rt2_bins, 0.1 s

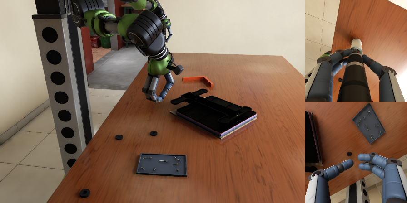R 316 -423 171, -3 -4 -100, -65 -76 5, 10, tips 0 -14 129, 12 13 131, -12 13 131. L 369 682 132, -3 0 -100, 100 8 -3, 21, tips 0 19 144, 12 -18 146, -12 -19 146. Base. Camera 303 -1160 511, -1 91 -42, 100 1 -2

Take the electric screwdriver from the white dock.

0 128 128 128 128 128 128 235 128 128 128 128 128 128 128 128 128 128 128 138 128 128 128 243 128 128 128 128 128 128 128 128 128 128 128 128
